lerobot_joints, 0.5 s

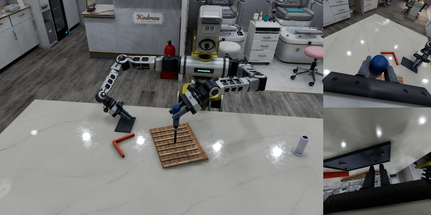R joints 95 93 -118 82 -37 82 -112, 318 -432 31, 3 77 -64, -100 4 1, 14. L joints 102 11 -89 69 -70 39 -11, 575 -136 275, 35 -78 -53, -91 -41 0, 34. Torso joints 289. Base. Camera 1492 -57 940, -82 -12 -57, -15 99 0
{"right_j1.pos": 95.0, "right_j2.pos": 93.0, "right_j3.pos": -117.5, "right_j4.pos": 82.5, "right_j5.pos": -37.1, "right_j6.pos": 82.1, "right_j7.pos": -112.1, "right_grip.pos": 13, "left_j1.pos": 102.5, "left_j2.pos": 11.1, "left_j3.pos": -89.5, "left_j4.pos": 69.2, "left_j5.pos": -70.0, "left_j6.pos": 39.3, "left_j7.pos": -11.0, "left_grip.pos": 31, "t1.pos": 289.2, "forward.pos": 0.0, "left.pos": 0.0, "turn_left.pos": 0.0}

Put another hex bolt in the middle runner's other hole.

{"right_j1.pos": 94.5, "right_j2.pos": 91.0, "right_j3.pos": -117.7, "right_j4.pos": 80.2, "right_j5.pos": -37.0, "right_j6.pos": 84.5, "right_j7.pos": -115.3, "right_grip.pos": 13, "left_j1.pos": 102.5, "left_j2.pos": 11.1, "left_j3.pos": -89.4, "left_j4.pos": 69.3, "left_j5.pos": -70.0, "left_j6.pos": 39.4, "left_j7.pos": -11.0, "left_grip.pos": 0, "t1.pos": 289.3, "forward.pos": -0.1, "left.pos": 0.0, "turn_left.pos": 0.0}
